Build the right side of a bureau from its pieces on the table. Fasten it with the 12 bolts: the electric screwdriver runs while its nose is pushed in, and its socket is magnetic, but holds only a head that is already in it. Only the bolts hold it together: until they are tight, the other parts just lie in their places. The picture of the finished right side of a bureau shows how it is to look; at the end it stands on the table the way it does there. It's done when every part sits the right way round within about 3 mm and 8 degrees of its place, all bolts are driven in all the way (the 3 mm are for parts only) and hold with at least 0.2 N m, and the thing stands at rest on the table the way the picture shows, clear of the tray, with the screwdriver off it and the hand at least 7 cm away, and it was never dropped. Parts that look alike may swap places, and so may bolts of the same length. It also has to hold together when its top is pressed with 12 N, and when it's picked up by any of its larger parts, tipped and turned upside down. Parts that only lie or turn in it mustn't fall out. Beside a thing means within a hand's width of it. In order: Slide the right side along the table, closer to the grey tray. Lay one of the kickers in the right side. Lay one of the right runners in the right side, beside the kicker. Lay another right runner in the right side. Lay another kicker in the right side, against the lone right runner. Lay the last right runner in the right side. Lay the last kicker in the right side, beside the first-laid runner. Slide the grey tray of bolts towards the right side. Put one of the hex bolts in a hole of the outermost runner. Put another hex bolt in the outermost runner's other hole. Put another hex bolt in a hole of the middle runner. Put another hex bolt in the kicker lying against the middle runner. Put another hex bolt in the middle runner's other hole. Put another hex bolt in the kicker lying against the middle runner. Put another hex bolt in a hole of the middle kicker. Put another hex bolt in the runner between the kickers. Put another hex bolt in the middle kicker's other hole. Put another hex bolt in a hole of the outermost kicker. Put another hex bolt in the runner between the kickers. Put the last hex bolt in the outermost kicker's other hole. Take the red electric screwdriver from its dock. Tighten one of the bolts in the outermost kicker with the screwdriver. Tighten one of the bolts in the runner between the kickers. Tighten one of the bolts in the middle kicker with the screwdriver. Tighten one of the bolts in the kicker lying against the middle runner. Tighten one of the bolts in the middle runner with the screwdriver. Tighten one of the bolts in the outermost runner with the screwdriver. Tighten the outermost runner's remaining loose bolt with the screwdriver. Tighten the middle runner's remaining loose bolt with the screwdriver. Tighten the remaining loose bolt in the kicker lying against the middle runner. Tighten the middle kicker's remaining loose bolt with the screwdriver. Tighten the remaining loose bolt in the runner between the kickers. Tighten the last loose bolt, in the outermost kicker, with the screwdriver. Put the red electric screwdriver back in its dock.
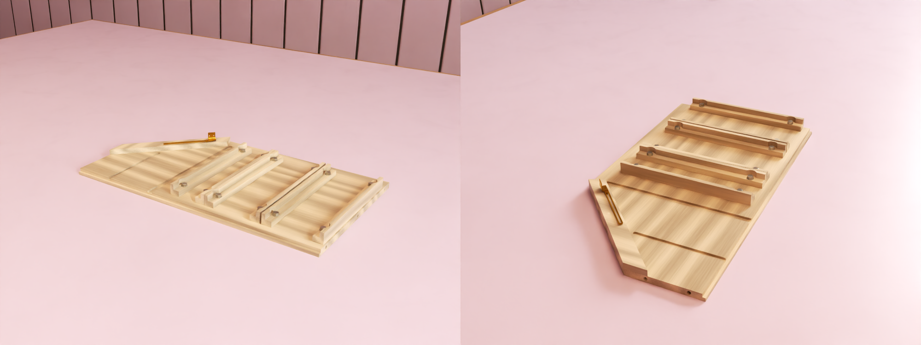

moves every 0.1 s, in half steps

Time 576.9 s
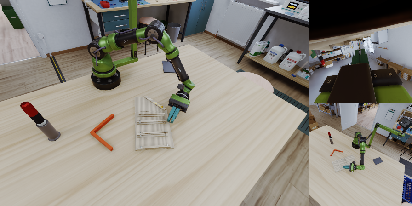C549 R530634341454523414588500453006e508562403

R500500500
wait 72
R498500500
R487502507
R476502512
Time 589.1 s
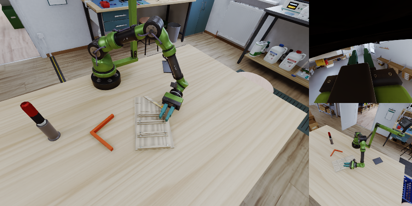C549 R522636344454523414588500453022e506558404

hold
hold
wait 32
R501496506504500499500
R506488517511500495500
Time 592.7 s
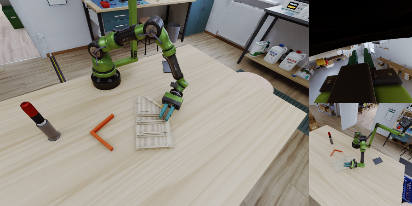C549 R522635345454524414588500453022e506557404

R515480538522500489500
R525474562535500481500e457438492
R532474581545502475500
R533478595549506472500
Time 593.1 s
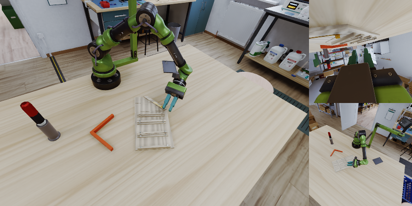C549 R527630357459549423588500453022e497545403

R533484603550512470500
R532490608550516470500
R528494608550520468500
R524496611547526466500
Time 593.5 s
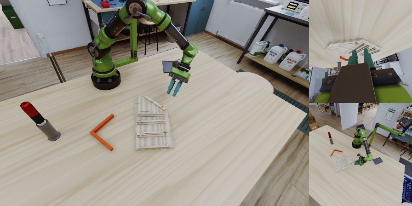C549 R534627380468581452583499444022e489537401

R521498612544530467500
R519502613539530466500
R515506614535530467500
R512506612531530468500
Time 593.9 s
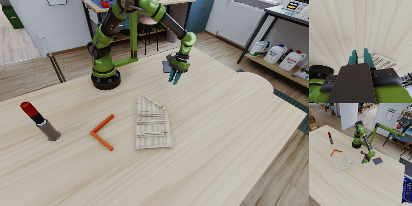C549 R538627404484597483568499427022e482532400

R509506609526530471500e478484503
R507508607519530477500
R503508606513530485500
R500508605506528492500
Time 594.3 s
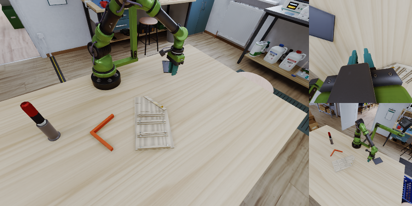C549 R539629428499600499550500414022e479529403

R498508603501528498500
R495508602502528500500
R493510600502528500500
R489514599500528500500
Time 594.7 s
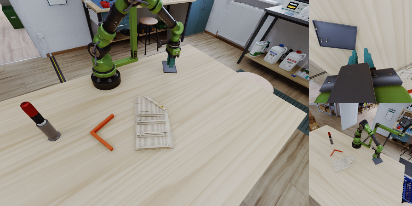C549 R538630447500600500534500406022e485531413

R487518600500530500500
R489522599502530500500
R488526595502530500500e530526548
R486528590500528500500e536532539
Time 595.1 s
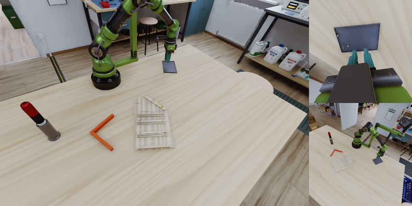C549 R535635471500600500509500400022e491535424

R489528573500524500500e537536524
R494528543502514500500e530532507
R498522517502506500500e522522497
hold
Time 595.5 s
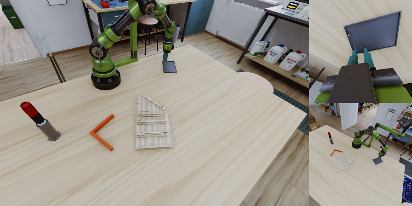C549 R534641482500600500498500400022e497542427

R500502500
hold
hold
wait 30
R500500500500500498495
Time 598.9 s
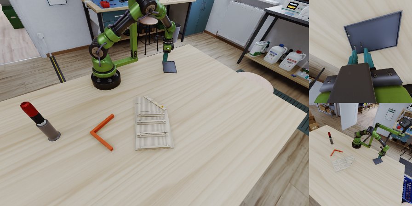C549 R534641482500600501498501400022e498542427

R510502498499500488500e498496499
R520504497498500476487e495492495
R530506495499500463500e489488498
R537504493499498453500e484486504
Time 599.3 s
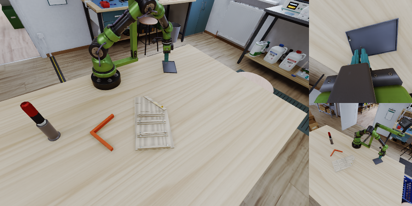C549 R538642481517599500498500400009e496540427

R528506495499498463500
R512512499500500482500e503502503
R504514499
R502514500500500498500e513512495
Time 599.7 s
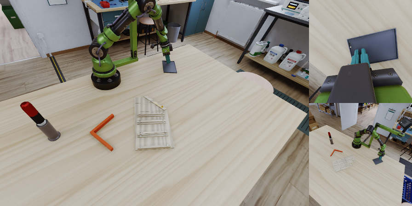C549 R541644480534594500498500400009e496540427

R502512500
R500510500500500500492
hold
hold
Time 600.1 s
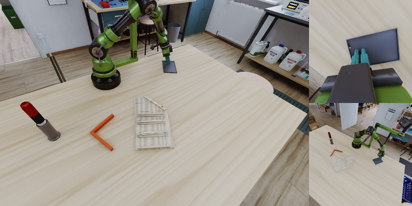C549 R542646480534594499498500400009e497541427

hold
hold
hold
hold
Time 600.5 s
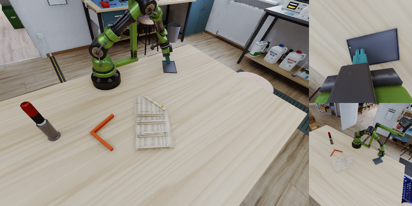C549 R542646480534594499498500400002e497541427

hold
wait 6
R500494500
R500482500
R507480496
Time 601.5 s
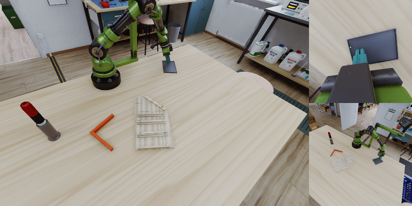C549 R542644480534594500499500400002e496541427

R513486493
R509500494
R503512497
R502516500
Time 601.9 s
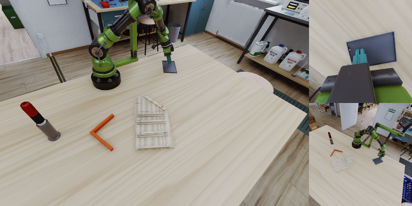C549 R543644479534594500498500400002e497541426

R500516500500500500515
R500510500500500500510
hold
hold
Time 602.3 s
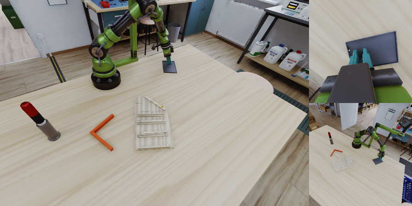C549 R543646479534594500498500400017e497542426

R500500500
R500488500
R496474501501500504507
R482476502500500525500
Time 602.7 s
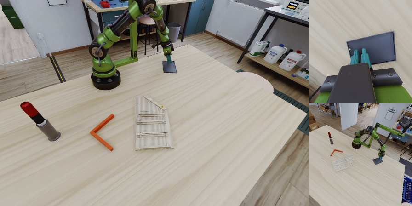C549 R542642479531595500499500400012e496541426

R464488504500500545510
R462496505501500547500
R470498505503500536500
R482498504501500520500
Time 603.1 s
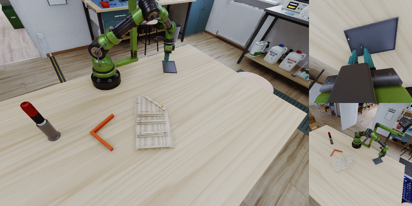C549 R536641480501600501498501400022e501545422

R494500501500500508500
hold
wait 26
R500502498500500500491
R501512496e506508492
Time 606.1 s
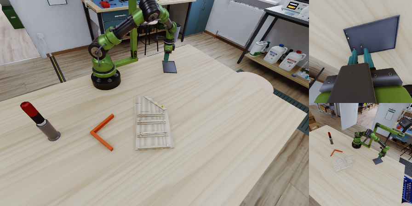C549 R535641481500600501499501400022e501546422

R501522494500500500490
R499522496
R500516498
R500512498
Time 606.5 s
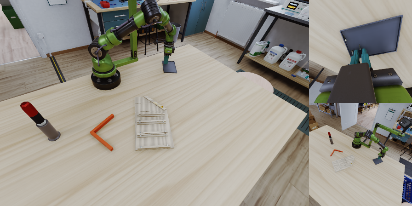C549 R535645480500600501499501400012e503549421

R502510500
R502508500
R500506500
R500504498500502500488
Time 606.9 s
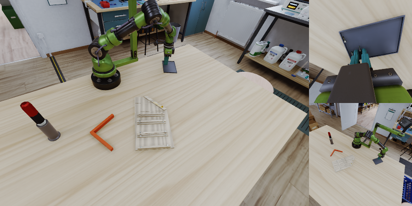C549 R536647480500600501499501400012e504549421

hold
R500504498500500500500
hold
hold
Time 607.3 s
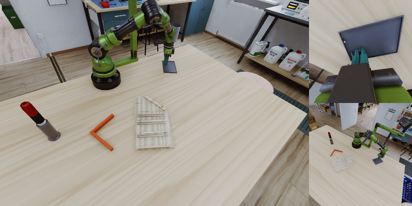C549 R536647479500600500498500400006e503549421

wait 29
R498502500
R498490500
R498472499
R500458484499496504500
R499452463498492511500
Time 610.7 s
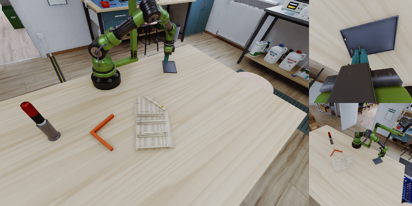C549 R535642478499600500499500400006e501546420

R497456437498484519500
R496462415498480525500e489494445
R494470405496478528500
R493474401496476528500
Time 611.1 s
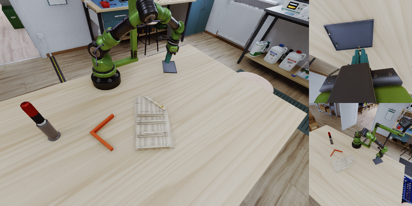C549 R535633461483598498513500401006e498544409

R492478399494476528500
R492482397492478529500
R492484397492478527500
R488486398491478525500
